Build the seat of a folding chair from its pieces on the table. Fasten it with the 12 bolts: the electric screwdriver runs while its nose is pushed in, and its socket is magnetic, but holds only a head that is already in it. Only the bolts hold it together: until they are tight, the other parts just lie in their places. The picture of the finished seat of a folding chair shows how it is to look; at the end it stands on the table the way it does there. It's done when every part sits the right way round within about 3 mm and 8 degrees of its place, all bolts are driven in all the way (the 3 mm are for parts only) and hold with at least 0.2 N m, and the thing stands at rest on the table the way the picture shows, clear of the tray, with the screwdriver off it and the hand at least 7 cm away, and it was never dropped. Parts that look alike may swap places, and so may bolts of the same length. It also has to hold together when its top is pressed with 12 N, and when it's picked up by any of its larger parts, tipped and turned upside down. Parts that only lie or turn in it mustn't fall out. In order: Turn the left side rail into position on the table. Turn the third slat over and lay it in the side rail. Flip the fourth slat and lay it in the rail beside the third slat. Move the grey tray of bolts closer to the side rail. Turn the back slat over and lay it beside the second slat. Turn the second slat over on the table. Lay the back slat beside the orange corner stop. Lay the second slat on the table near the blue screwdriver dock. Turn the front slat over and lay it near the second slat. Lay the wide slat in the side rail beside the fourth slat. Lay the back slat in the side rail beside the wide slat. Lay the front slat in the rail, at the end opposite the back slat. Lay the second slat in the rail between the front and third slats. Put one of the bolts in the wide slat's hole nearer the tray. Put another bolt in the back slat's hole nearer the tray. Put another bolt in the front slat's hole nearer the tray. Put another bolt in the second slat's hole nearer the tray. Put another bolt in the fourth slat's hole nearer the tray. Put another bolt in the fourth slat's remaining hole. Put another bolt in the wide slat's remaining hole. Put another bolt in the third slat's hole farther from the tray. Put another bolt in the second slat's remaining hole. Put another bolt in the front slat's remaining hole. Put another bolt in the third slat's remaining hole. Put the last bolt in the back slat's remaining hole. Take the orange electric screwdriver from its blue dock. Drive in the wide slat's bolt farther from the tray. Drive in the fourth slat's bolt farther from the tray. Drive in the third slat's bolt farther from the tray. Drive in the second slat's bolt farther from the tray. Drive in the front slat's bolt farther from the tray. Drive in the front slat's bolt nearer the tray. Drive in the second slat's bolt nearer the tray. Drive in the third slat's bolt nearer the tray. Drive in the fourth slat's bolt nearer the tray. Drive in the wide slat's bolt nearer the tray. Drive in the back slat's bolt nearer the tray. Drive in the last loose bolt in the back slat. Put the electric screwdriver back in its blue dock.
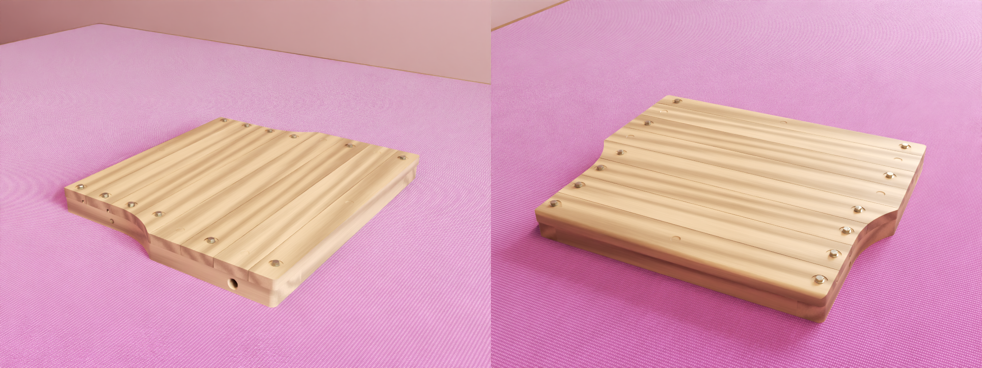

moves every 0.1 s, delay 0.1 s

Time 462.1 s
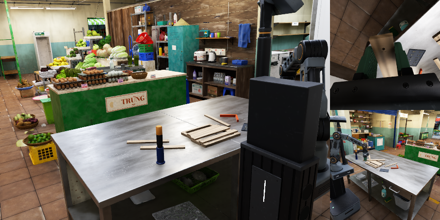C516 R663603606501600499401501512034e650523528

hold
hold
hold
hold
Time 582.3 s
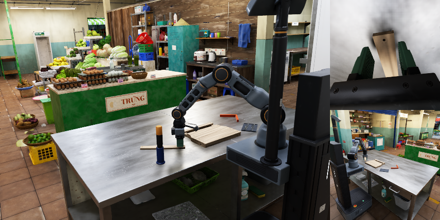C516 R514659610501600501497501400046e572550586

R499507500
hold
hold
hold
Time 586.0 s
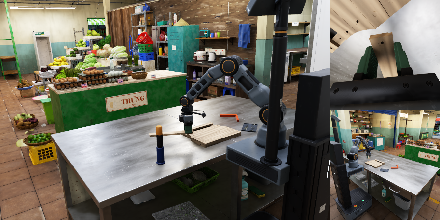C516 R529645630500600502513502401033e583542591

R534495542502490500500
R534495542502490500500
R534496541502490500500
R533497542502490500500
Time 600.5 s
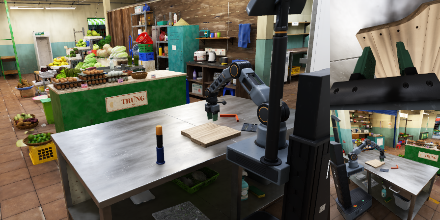C516 R577646686507600504553500415041e603552619

R539503500508517481500
R542506499508519479500
R542506498507519478500
R542506498505519477500
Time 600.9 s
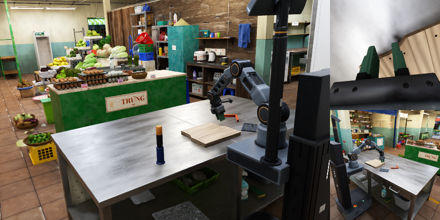C516 R593647686535593510530499404026e604550618

R542506497503519477500
R543505496502519477500
R542504495501519477500
R541504495499519476500
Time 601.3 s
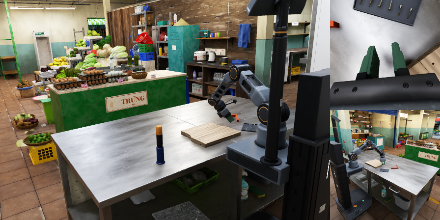C516 R612649685565576501501500400026e604556623

R537504495497518478500
R533504495496516481500
R527504495496513484500
R517506497497509490500
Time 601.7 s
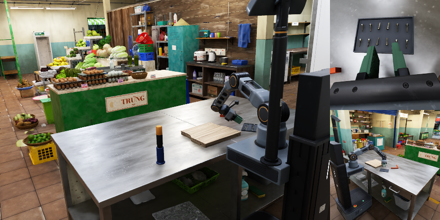C516 R627651683582553479476500403026e606569630

R509505498499504495500
R504503499
R501501500500500499500
hold
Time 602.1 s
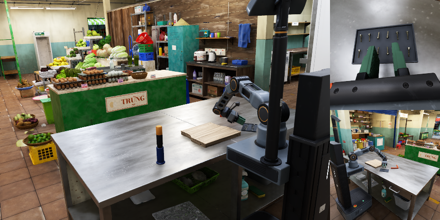C516 R630653682585547474470500405026e607575633

hold
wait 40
R502501499500500500486
R507504496
R511507494
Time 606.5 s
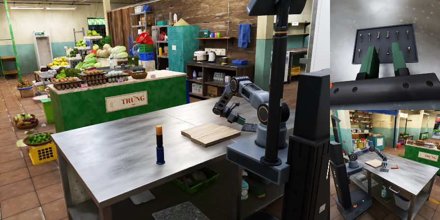C516 R631653682585546474470500405026e607575633

R510509495
R506510497
R503508498
R501505499500501500500
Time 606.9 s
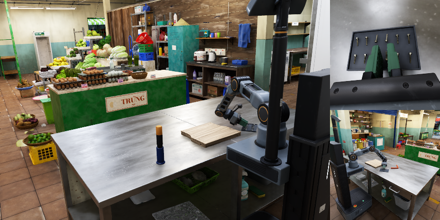C516 R634657681585546474470501405012e609576634

hold
hold
R500500500500500500488
hold
hold
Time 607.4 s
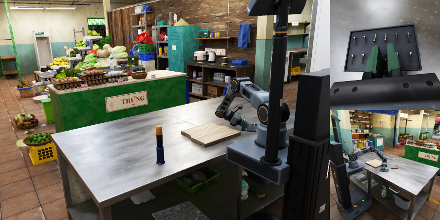C516 R635658680584546473469500405012e609577634

hold
hold
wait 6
R499497501500500501500
R496489503501500504500
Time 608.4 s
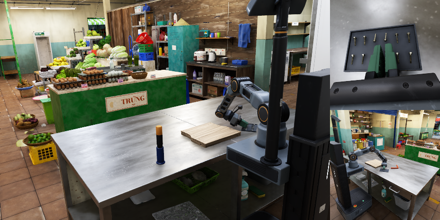C516 R635658680584546473469500405006e609577634

R490484507503500509500
R480488512506500517500
R473493515508500524500
R469496515509500527500
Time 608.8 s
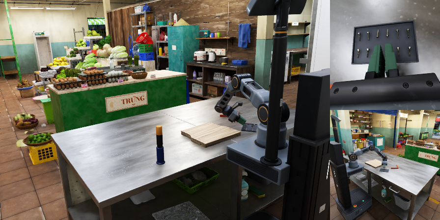C516 R630653683577559475469500405006e609570632

R469496510510500528500
R470496502510500527500
R471495492510500528500
R473494479509500528500
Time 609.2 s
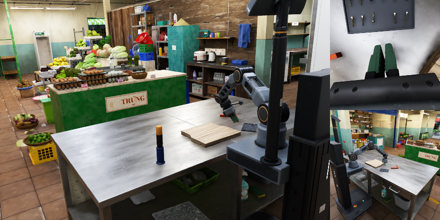C516 R617651687547587485470500405006e611559627

R475493468509500527500
R478494460509500527500
R481495459508500525500
R485496465506501521500
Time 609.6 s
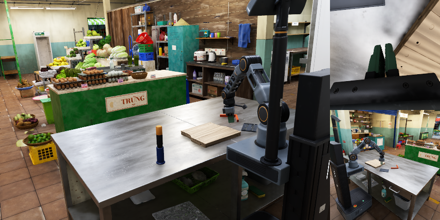C516 R606649674509600498470500404006e616542615

R488498474505500516500
R493503484503500509500
R496506491501500505500
R498504496
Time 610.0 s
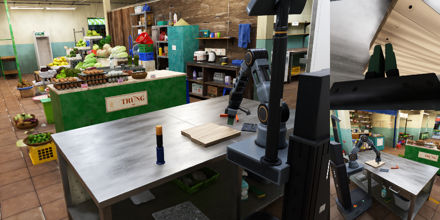C516 R601649663485599505470501405006e620535606

hold
hold
hold
hold
hold
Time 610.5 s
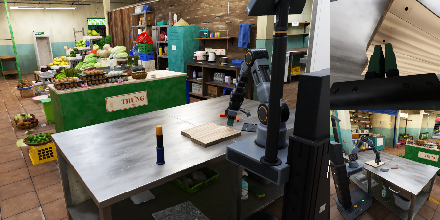C516 R600650662483598505470500405006e620535607

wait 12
R501501500
R505504498
R510508497
R509509497
R505507498
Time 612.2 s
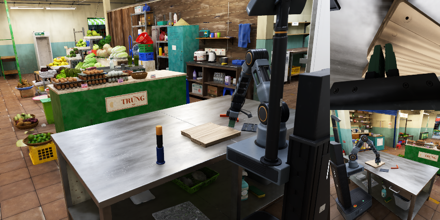C516 R603652661482598505470500405006e621535607

R501505499500500499500
R500504500
R500503500
hold
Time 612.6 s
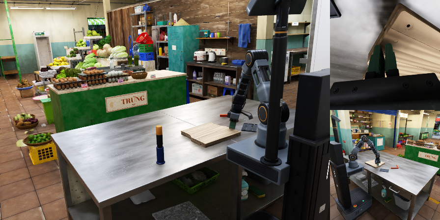C516 R604654661483598505470500405006e621536609

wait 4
R499501500
R499502500
R499503500
R499503500500500501514
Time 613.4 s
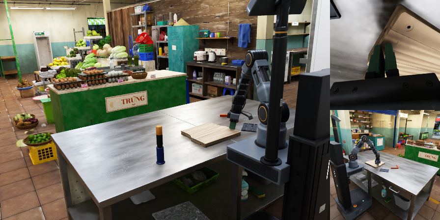C516 R604655661484598505470500405006e621536609

R499502500500500501508
R499501500500500500500
hold
hold
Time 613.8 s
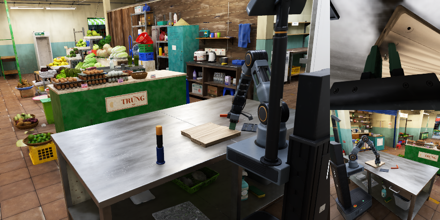C516 R604655660483598505470500405019e621537610

hold
hold
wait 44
R500500500500500500512
R501496502499500499500
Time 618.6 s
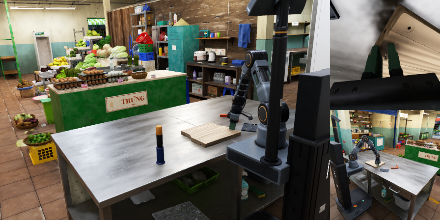C516 R604655661483598505470500405014e621537610

R504491506499500496500
R508491515497501491500
R513495526494502485500
R519499536492503480500
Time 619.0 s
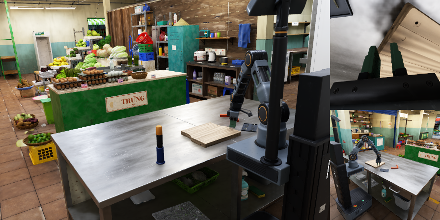C516 R606652665493600502469500405026e620537610

R523500541491503476500
R525501538490503474500
R526501531490503473500
R528501519489503473500
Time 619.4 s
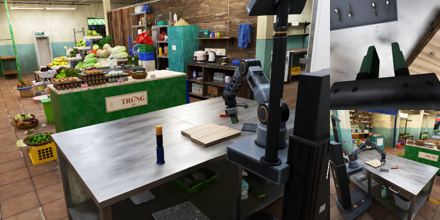C516 R616652682528595489464499407026e616549621

R530500508489504473500
R531500498488503473500
R531499489488503473500
R529499484488503475500
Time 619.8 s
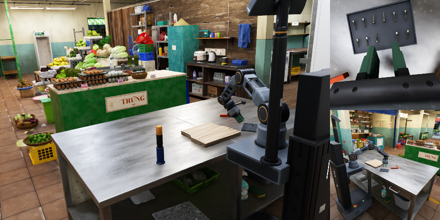C516 R629651685562574473459500409026e614564630

R526499484489503478500
R520501487491502484500
R512504491494501490500
R506504495497500495500
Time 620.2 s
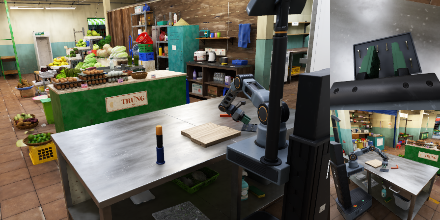C516 R639651679578549462456500410026e613572634

R502502498499500498500
hold
hold
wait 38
R504502498500500500486
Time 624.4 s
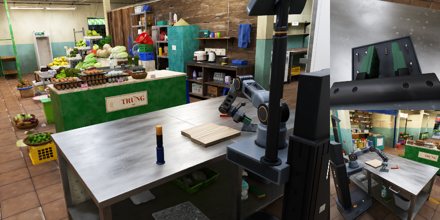C516 R640652678580546461456500410026e614574634

R511506495
R514510494500501500500
R510512496
R505511498
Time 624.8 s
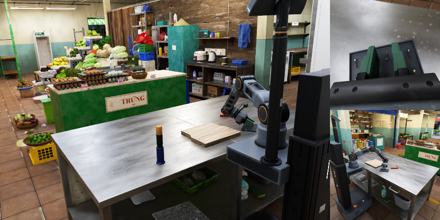C516 R644655676579546460455500411022e615574635

R502508499
R501506499
R500503500
hold
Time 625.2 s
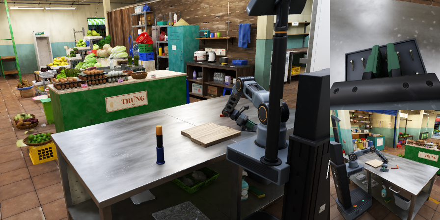C516 R645658676579546460455501411012e616576636

hold
R500502499500500500488
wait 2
R500502500
hold
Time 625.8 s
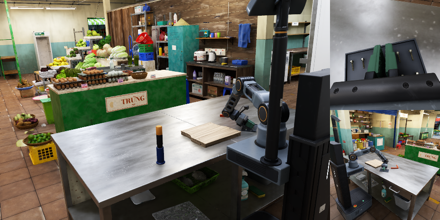C516 R645658676580546460455501411006e616577636

hold
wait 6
R498496498501500502500
R495487496503500505500
R488484490507500512500
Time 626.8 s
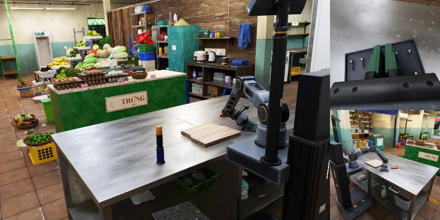C516 R644657676579548461455500411006e616576635

R479489482510500520500
R474494478512500525500
R472495478514500527500
R471496479514500527500
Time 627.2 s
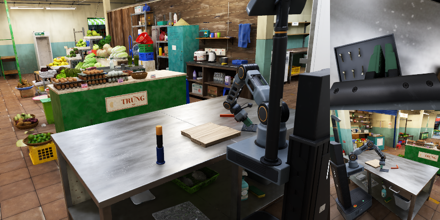C516 R636653668560575471456500410006e616557627

R470497480513501526500
R470496480513501526500
R471495479514500527500
R472494479514500527500
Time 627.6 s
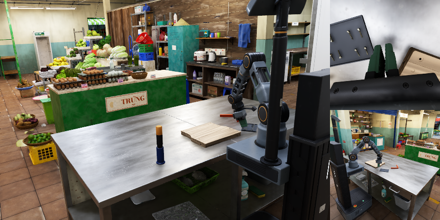C516 R623651658526596487455500411006e619540613

R472493480513500525500
R476494484510500521500
R482496488508500516500
R489500493505500511500
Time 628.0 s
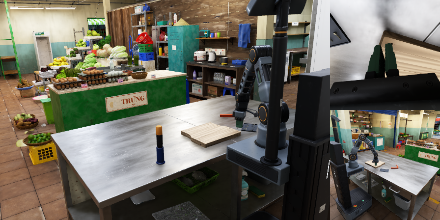C516 R612649650492600504455500410006e623530601

R494504496503500506500
hold
R499502499
hold
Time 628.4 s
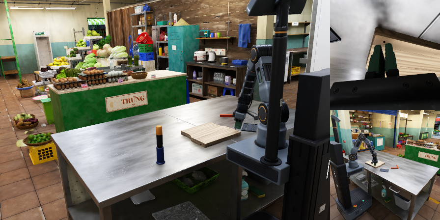C516 R610650648484598508455500411006e624529599

hold
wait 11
R502502499
R507506496
R509508495
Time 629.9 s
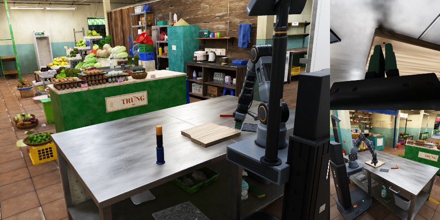C516 R610651648484598508455500410006e624530599

R507508496
R503506498
R501505500
R500504500
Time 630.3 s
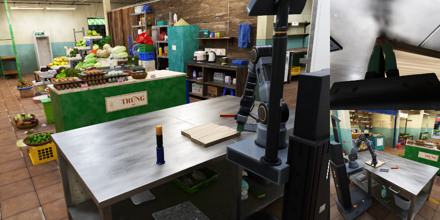C516 R613654646484598508455500410006e625531601

hold
hold
hold
hold
hold
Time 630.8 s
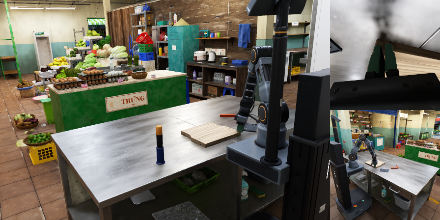C516 R613655646484598508455500411006e625531602

R500500500
R500501500
R500502500
R500502500500500500514
R500501500500499500508
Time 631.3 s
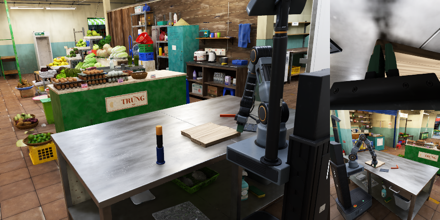C516 R613655646484598508455500410006e625531602

hold
hold
hold
hold
